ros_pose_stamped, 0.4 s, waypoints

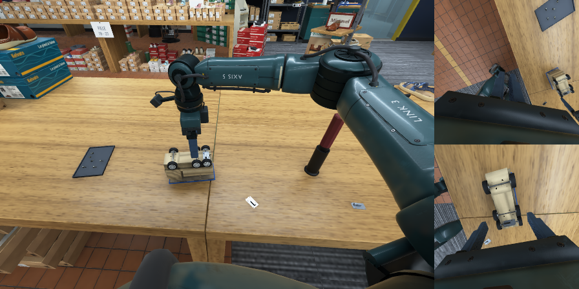R 518 -68 138, -1 0 -100, 99 -17 -1, 85. L 398 287 281, 0 0 -100, 58 -82 0, 12. Base. Head -16 42. Camera 110 -23 497, 71 -20 -67, -27 -96 0
right_pose: {position: {x: 0.5182, y: -0.0680, z: 0.1379}, orientation: {x: -0.764, y: -0.645, z: 0.005, w: 0.002}}
right_gripper: {position: 0.0847}
left_pose: {position: {x: 0.3982, y: 0.2866, z: 0.2814}, orientation: {x: 0.953, y: 0.304, z: 0.000, w: 0.001}}
left_gripper: {position: 0.0115}
base: {forward: 0.0000, left: 0.0000, turn_left: 0.000}
head: {pan: -0.276, tilt: 0.734}

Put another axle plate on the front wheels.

right_pose: {position: {x: 0.5182, y: -0.0683, z: 0.1376}, orientation: {x: -0.764, y: -0.645, z: 0.005, w: 0.002}}
base: {forward: 0.0011, left: 0.0047, turn_left: -0.011}
head: {pan: -0.274, tilt: 0.733}
